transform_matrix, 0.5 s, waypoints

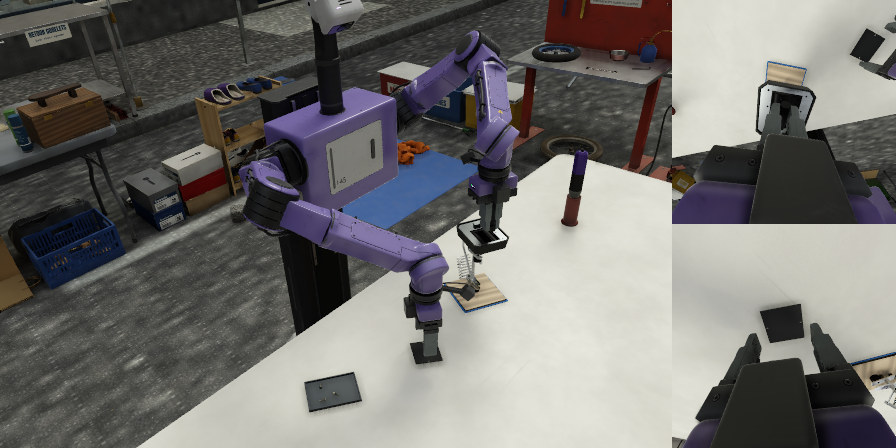R 522 -186 812, 0 0 -100, -80 60 0, 72. L 515 50 997, 0 0 -100, -44 -90 0, 13. Base. Camera 1079 -856 1700, -65 52 -55, 67 74 -9
right matrix: -0.598 -0.801 -0.001 0.522 -0.801 0.598 0.004 -0.186 -0.003 0.003 -1.000 0.812; gripper: 0.072
left matrix: 0.899 -0.437 0.001 0.515 -0.437 -0.899 -0.001 0.050 0.001 0.001 -1.000 0.997; gripper: 0.013
base: 0.000 0.000 0.000

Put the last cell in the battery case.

right matrix: -0.598 -0.801 -0.001 0.522 -0.801 0.598 0.004 -0.186 -0.002 0.003 -1.000 0.812
left matrix: 0.903 -0.429 0.001 0.514 -0.429 -0.903 -0.001 0.049 0.001 0.001 -1.000 0.986; gripper: 0.009
